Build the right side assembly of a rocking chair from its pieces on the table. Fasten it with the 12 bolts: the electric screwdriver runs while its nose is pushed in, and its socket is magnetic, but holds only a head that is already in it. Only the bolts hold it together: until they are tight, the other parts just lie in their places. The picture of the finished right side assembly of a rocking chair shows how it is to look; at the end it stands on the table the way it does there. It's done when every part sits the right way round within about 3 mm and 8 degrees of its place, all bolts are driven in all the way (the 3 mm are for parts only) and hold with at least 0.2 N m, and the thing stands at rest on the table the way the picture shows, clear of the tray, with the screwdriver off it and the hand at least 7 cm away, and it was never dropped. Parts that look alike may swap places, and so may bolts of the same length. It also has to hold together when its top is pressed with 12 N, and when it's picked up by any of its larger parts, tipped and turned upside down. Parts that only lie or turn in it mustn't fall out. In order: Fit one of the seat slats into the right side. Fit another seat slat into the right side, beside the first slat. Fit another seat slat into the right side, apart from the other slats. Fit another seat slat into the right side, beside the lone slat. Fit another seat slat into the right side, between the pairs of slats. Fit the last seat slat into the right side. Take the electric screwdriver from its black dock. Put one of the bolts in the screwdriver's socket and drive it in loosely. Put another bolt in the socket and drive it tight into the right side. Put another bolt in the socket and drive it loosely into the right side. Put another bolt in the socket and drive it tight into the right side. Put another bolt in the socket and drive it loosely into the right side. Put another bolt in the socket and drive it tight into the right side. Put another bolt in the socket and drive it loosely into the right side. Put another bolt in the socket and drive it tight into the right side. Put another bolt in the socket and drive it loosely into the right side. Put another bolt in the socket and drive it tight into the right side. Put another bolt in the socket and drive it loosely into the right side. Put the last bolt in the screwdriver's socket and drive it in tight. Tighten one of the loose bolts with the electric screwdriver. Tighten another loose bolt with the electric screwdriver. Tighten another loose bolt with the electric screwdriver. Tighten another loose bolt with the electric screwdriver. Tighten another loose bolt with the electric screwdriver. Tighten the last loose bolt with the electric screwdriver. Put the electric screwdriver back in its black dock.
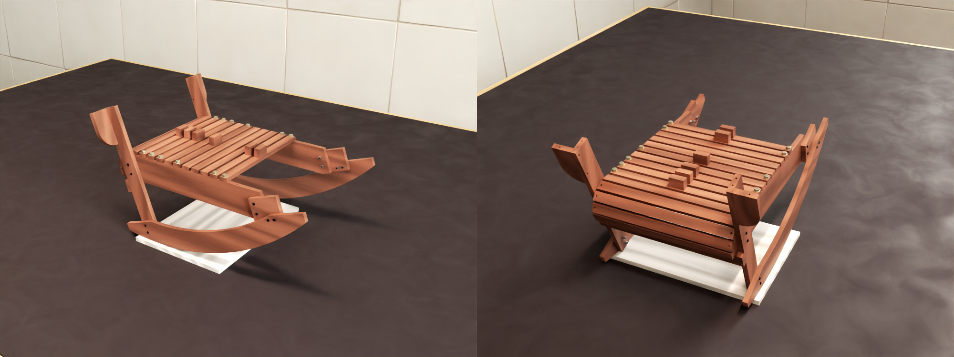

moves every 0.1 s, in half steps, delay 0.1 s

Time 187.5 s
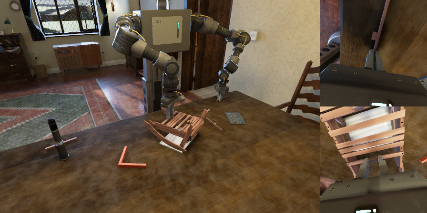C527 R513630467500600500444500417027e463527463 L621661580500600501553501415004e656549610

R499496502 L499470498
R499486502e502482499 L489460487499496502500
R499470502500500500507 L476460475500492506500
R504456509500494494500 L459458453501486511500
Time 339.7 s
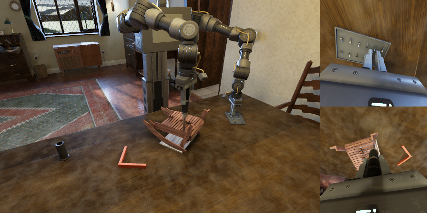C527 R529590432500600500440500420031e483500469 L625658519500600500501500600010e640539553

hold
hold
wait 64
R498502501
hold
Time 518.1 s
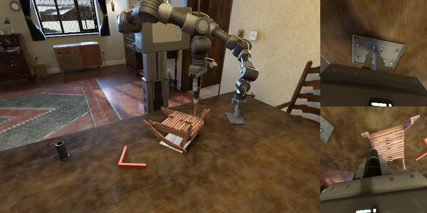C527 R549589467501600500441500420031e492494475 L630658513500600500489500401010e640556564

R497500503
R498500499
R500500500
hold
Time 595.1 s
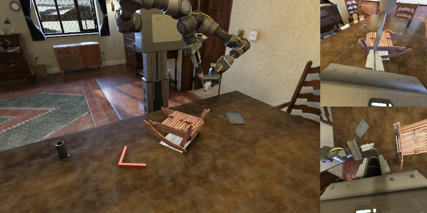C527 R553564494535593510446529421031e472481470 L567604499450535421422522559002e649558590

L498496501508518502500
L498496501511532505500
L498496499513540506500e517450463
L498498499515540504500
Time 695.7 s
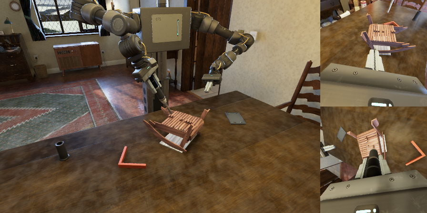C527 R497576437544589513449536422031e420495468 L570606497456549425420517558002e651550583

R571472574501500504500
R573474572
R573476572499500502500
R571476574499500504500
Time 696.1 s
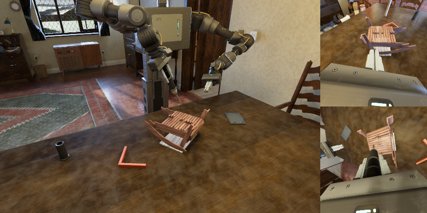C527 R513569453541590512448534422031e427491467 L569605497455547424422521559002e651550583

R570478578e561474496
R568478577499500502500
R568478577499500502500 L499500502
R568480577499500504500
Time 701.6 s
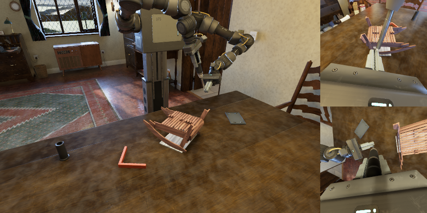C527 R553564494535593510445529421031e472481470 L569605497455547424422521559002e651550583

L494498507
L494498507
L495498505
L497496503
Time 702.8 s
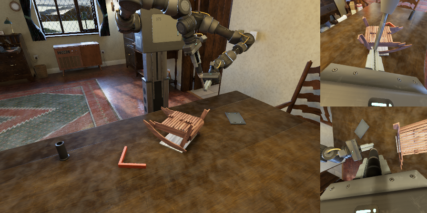C527 R553564494535593510446529421031e472481470 L567604499452547426424520562002e652547582

L498498499515538504500
L502500501515538504500
L500500500515538504500
L500500500513538504500
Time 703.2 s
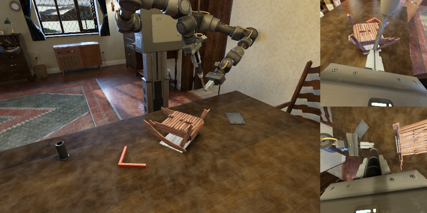C527 R553564494535593509445529421031e472481470 L567604498433552447443511582002e653539576

L498500499513538504500
L498500499513538504500
L498500499515538504500
L500500500513538504500
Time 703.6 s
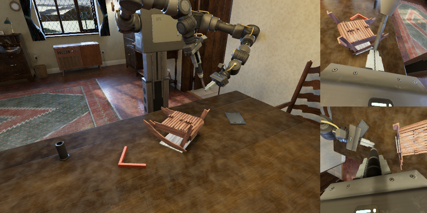C527 R553564494535593509445528421031e472481470 L567604498420554472468501595001e649534565

L500500500513538504500
L500500500514538502500
L498500499516538502500
L498500499515538504500
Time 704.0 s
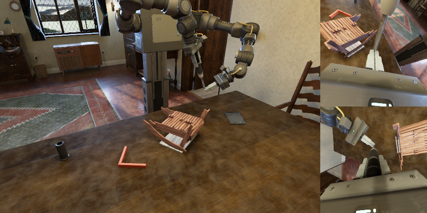C527 R553564494535593509445528421031e472481470 L568604498415552501495491599001e641530551

R498498501504498501500 L498500499513538504500
L498500499513538504500
R498498501 L498500499512532501500
L498498499
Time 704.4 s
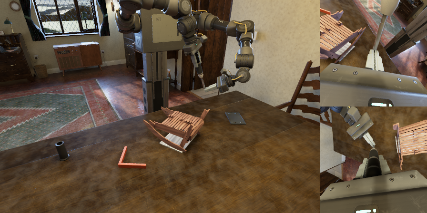C527 R553564494535593509445528421031e472481470 L568604498418548533526479594001e625526534

L498498499
hold
hold
hold
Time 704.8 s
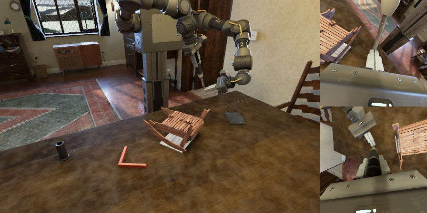C527 R553564493535593510445529421031e472481470 L567603498421547540532477592001e619525530

hold
hold
hold
hold
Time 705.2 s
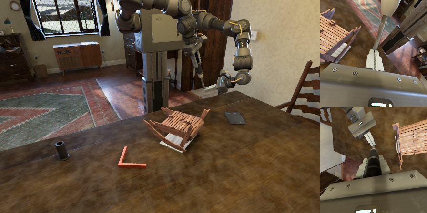C527 R553564494535593510445528421031e472481470 L567603498421547540532477592002e619525530

hold
hold
hold
hold
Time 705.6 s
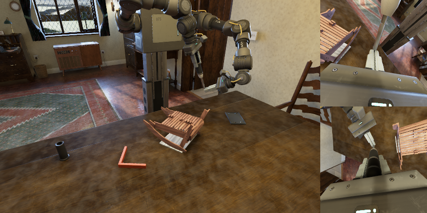C527 R553564494534593509445528421031e472481470 L567603498421547540532477592002e620525530

hold
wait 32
L500500500500500500514
L500500500500500500508
hold
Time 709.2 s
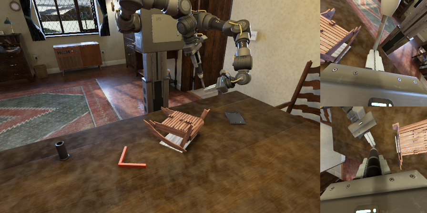C527 R553564494535593509445528421031e472481470 L567603498421547540533477592002e619525530

hold
hold
R500498500499502498500
L504500499
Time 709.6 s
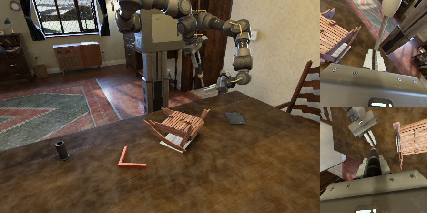C527 R553564494534593511446529421031e472481470 L567603498421547540532477592010e619525530

L518498495
R496494499499500502500 L540506490497500495500
R491488493499500504500 L563528489493498481500
R485486481497500510500 L579554493487498465500
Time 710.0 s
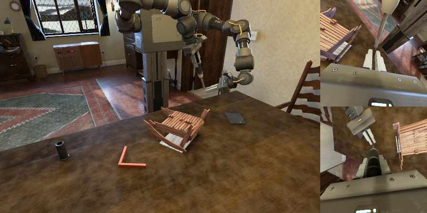C527 R553564494535593510445529422031e472481470 L570603497421547540532477592009e619525530

R474496459493500519500 L587570500482496453500
R466510445491500526500 L589578502480496447500
R462518435491500531500 L593580503478494444500
R463522438491500533500 L592578499478494446500e521494514
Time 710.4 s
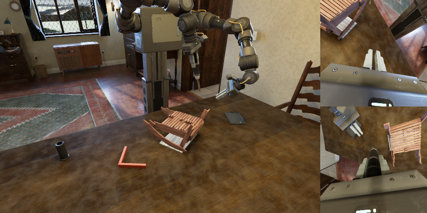C527 R548564487523597506442519420031e473478472 L588617496439573531523479595009e621522531

R467526447489500530500 L596580500476494445500e527514522
R475534464492500523500 L595578504476494445500e530528527
R482544474 L594576506476492445500e527534528
R486556482499500504500 L586576503477492448500e520544524
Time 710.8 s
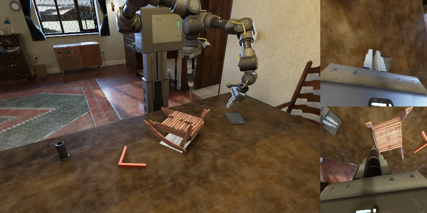C527 R541569476502600501440502420031e482477475 L608633496470594515513489599009e626524535

R491560489 L568574500481494457500
R493554496 L544570500487496471500
R498540499 L523564500492498485500
R499528502 L510558503
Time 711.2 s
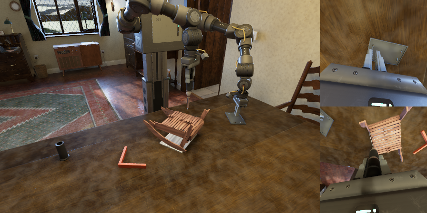C527 R539581473501600500440501420031e483485473 L622649496498600501506499600009e628533538

R501520502 L501542502
R501514502 L499524502500500500500
R500506500
L498502499
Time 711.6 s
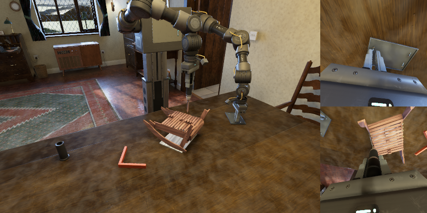C527 R539586473501600500440501420031e484489472 L624657497500600500506500600009e625541538

hold
hold
hold
hold
hold
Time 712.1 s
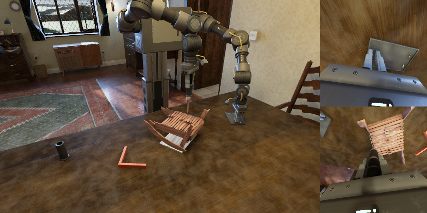C527 R539587473501600500440501420031e484489472 L624658496500600500506500600009e624541538

hold
hold
hold
hold
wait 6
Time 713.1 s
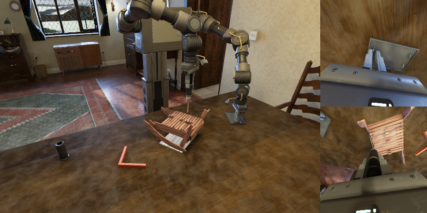C527 R539587473501600500440501420031e484489472 L624658496500600500506500600009e624541538

hold
hold
hold
hold
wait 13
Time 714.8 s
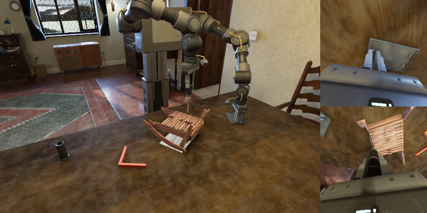C527 R539587473501600500440501420031e484489472 L624658496500600500506500600009e624541538

hold
hold
hold
hold
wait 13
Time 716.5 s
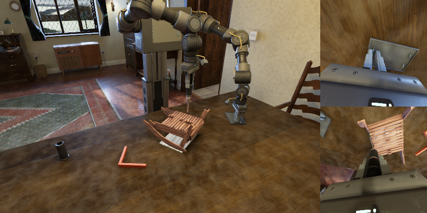C527 R539587473501600500440501420031e484489472 L624658496500600500506500600009e624541538

hold
hold
hold
hold
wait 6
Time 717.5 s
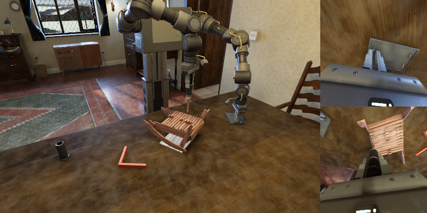C527 R539587473501600500440501420031e484489472 L624658496500600500506500600009e624541538

hold
hold
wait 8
R500500500
hold
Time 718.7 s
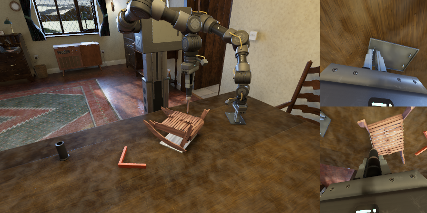C527 R539587473501600500440501420031e484489472 L624658496500600500506500600009e624541538

R500502500
hold
R500500500
hold
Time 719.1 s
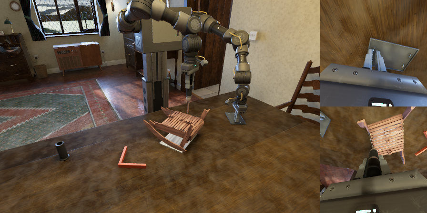C527 R539588473501600500440501420031e484490472 L624658496500600500506500600009e624541538

Re505494504
R499500502
hold
hold
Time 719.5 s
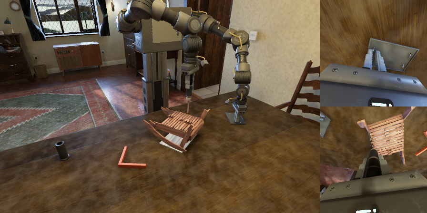C527 R540588473501600500440501420031e484489472 L624658496500600500506500600009e624541538

hold
R499500502
hold
R499500502
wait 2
R498498499
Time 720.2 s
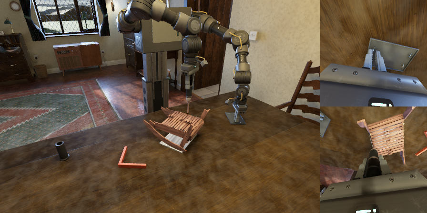C527 R540588473501600500440501420031e484490472 L624658496500600500506500600009e624541538

hold
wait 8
R502500501
hold
R499502502
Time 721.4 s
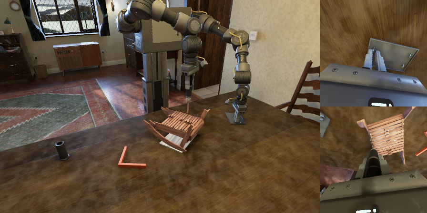C527 R539589473501600500440501420031e484490472 L624658496500600500506500600009e624541538

hold
hold
R498498501
hold
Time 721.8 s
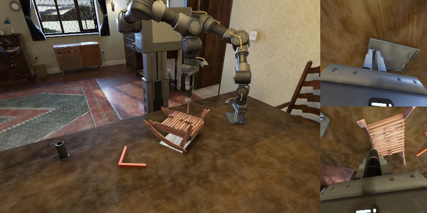C527 R539589473501600500440501420031e485490472 L624658496500600500506500600009e624541538

R500500500
hold
hold
R500500500
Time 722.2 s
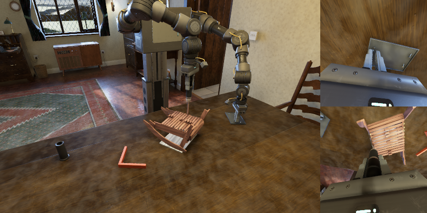C527 R539590473501600500440501420031e485491472 L624658496500600500506500600009e624541538

hold
R499500502
R499500502
hold
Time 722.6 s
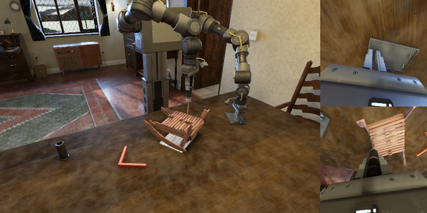C527 R539590473501600500440501420031e485491472 L624658496500600500506500600009e624541538

hold
hold
L500500500
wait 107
R500502500 L500502500
L500506500
R500504500 L500508500
